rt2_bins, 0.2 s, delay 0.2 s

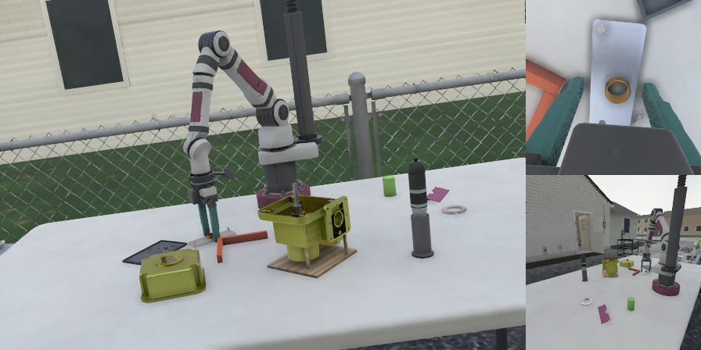R 251 -213 776, 0 0 -100, -88 -47 1, 60. Camera 1689 -28 1258, -97 -2 -23, 2 99 -14

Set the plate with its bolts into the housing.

0 128 128 128 128 128 128 191
